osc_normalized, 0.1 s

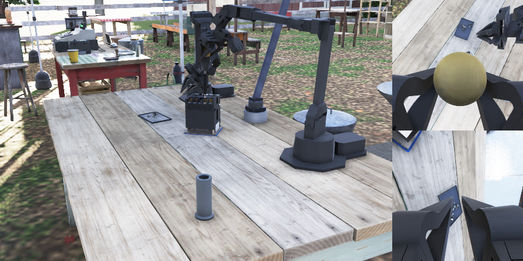R 275 -146 125, 79 6 -61, 61 -4 79, 13. L 269 73 300, 25 -48 -84, -88 -47 0, 35. Camera 897 1484 525, -36 -88 -31, -92 39 -2

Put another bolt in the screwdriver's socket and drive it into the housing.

[0.043, -0.042, -0.031, 0.157, 0.063, -0.217, 0.61, 0.000, 0.000, 0.000, 0.000, 0.000, 0.000, 0.24]
